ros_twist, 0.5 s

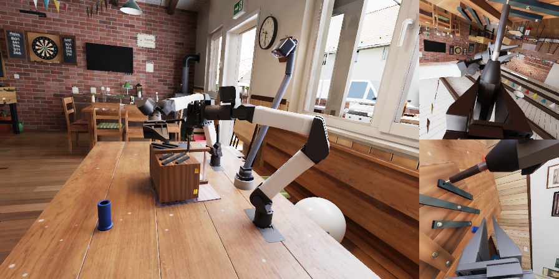R 391 51 256, -1 92 -39, 7 39 92, 14. L 306 59 323, 71 -69 -13, 70 72 -1, 34. Camera 474 923 483, -28 -93 -24, -96 27 7

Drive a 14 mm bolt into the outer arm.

right_twist: {linear: {x: 0.000, y: 0.000, z: 0.000}, angular: {x: 0.00, y: 0.00, z: 0.00}}
right_gripper: {position: 0.014}
left_twist: {linear: {x: -0.001, y: 0.001, z: -0.004}, angular: {x: 0.01, y: 0.01, z: 0.00}}
left_gripper: {position: 0.023}
